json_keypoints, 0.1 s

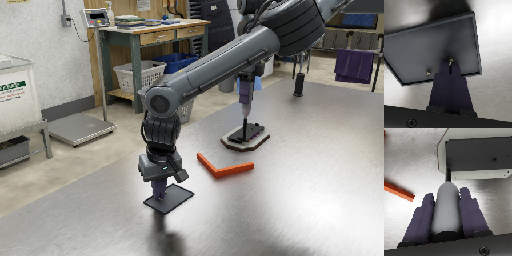R 326 79 182, 0 -1 -100, -32 -95 1, 31. L 540 403 18, 13 -20 -97, 83 55 0, 2. Base. Camera 349 1130 513, 13 -91 -39, -99 -14 0
{"right": {"points": [325.4, 79.4, 302.0, 334.1, 102.9, 181.9, 317.5, 54.2, 182.2]}, "left": {"points": [524.4, 426.6, 134.6, 549.0, 409.2, 17.9, 530.8, 397.1, 18.0]}, "base": [0.0, 0.0, 0.000]}

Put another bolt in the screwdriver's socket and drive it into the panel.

{"right": {"points": [324.5, 79.3, 298.1, 328.8, 88.9, 178.1, 322.4, 70.0, 178.0]}, "left": {"points": [523.8, 426.5, 133.7, 547.7, 408.6, 17.1, 530.8, 397.3, 17.1]}, "base": [-0.1, 0.0, 0.000]}
